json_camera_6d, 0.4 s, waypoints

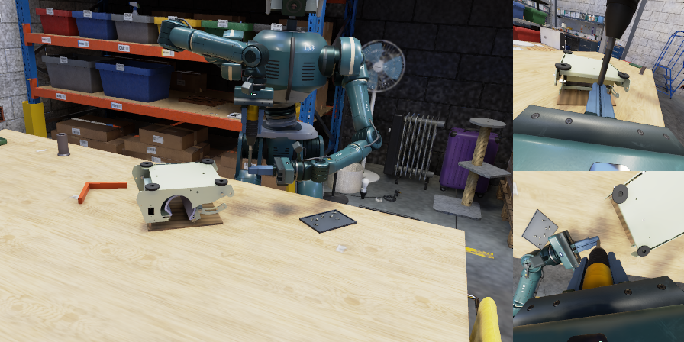R -14 -124 1250, -6 94 35, -100 -6 -2, 35. L -14 -3 1295, -100 -1 -9, -8 -36 93, 1. Base. Camera 579, 6 -94 -35
{"right": {"position": [-0.014, -0.124, 1.250], "rotation": [-0.003, 0.349, -0.937, -0.998, -0.059, -0.018], "gripper": 0.035}, "left": {"position": [-0.014, -0.003, 1.295], "rotation": [0.040, -0.934, -0.354, -0.084, -0.357, 0.930], "gripper": 0.001}, "base": [0.000, 0.000, 0.000]}

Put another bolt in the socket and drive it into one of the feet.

{"right": {"position": [-0.015, -0.123, 1.250], "rotation": [-0.005, 0.347, -0.938, -0.998, -0.060, -0.017], "gripper": 0.000}, "left": {"position": [-0.014, -0.004, 1.295], "rotation": [0.042, -0.935, -0.353, -0.080, -0.355, 0.931], "gripper": 0.016}, "base": [0.000, 0.000, 0.000]}
